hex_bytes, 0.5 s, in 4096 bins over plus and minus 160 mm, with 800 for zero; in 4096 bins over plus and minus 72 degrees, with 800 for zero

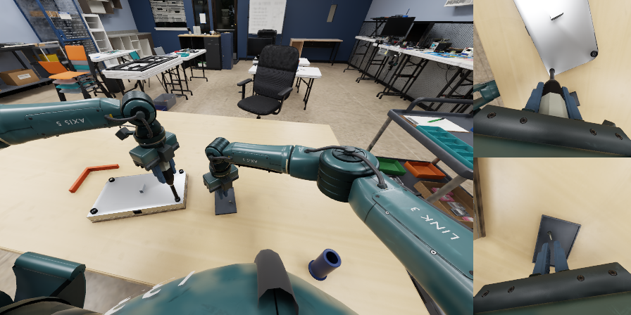R -51 489 354, 0 100 0, 82 0 57, 10. L -210 351 327, 0 100 0, 45 0 89, 33. Base. Head 10 41. Camera 522, 0 65 76, 100 0 0

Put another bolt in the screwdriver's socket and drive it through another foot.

800800800800800800E908077FC80F800800800FFF800800800800800
